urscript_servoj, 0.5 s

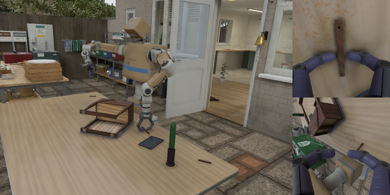R joints 104 57 -106 110 -43 30 -115, 382 -174 282, 0 71 -70, 0 -70 -71, 21, tips 0 -19 130, 0 19 131. L joints 77 67 -122 96 -46 -10 -74, 281 467 -2, 0 0 -100, 98 -19 0, 20, tips 0 19 130, 0 -18 130. Torso joints 537. Base. Camera 1138 1615 654, -57 -77 -28, -81 59 4
servoj([1.8165, 0.9978, -1.8521, 1.9152, -0.7487, 0.5176, -2.0146]) # right
rq_move(212) # right
set_thumb([0.000, -0.019, 0.130]) # right
set_index([0.000, 0.019, 0.131]) # right
servoj([1.3477, 1.1613, -2.1280, 1.6744, -0.8020, -0.1686, -1.2932]) # left
rq_move(214) # left
set_thumb([0.000, 0.019, 0.130]) # left
set_index([0.000, -0.018, 0.130]) # left
set_torso([0.537])
set_base([0.000, 0.000, 0.0000])

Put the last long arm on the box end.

servoj([1.8164, 0.9964, -1.8521, 1.9131, -0.7489, 0.5187, -2.0146]) # right
set_index([0.000, 0.018, 0.131]) # right
servoj([1.3397, 1.1577, -2.1292, 1.6671, -0.7940, -0.1670, -1.2969]) # left
rq_move(237) # left
set_thumb([0.000, 0.013, 0.127]) # left
set_index([0.000, -0.010, 0.126]) # left
